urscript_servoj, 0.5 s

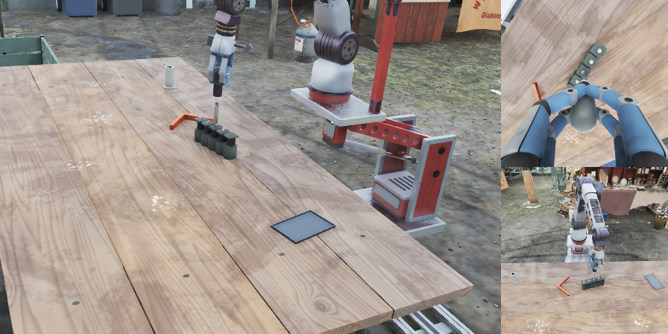R joints -14 22 105 -5 51 -32, 816 116 1001, 8 -5 -100, 64 77 1, 0, tips 21 -3 142, 18 8 143, -18 10 144, -18 -13 146. Torso joints 380. Base. Camera 1535 1700 1544, -43 -79 -44, -89 44 7
servoj([-0.2521, 0.3757, 1.8239, -0.0928, 0.8829, -0.5648])
rq_move(255)
set_thumb([0.021, -0.003, 0.142])
set_index([0.018, 0.008, 0.143])
set_middle([-0.018, 0.010, 0.144])
set_ring([-0.018, -0.013, 0.146])
set_torso([0.380])
set_base([0.000, 0.000, 0.0000])

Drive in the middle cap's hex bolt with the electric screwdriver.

servoj([-0.2519, 0.3794, 1.8266, -0.0939, 0.8804, -0.5638])
set_thumb([0.018, 0.017, 0.128])
set_index([0.018, -0.029, 0.117])
set_middle([-0.018, -0.029, 0.116])
set_ring([-0.018, 0.031, 0.115])
set_base([0.000, 0.000, -0.0001])
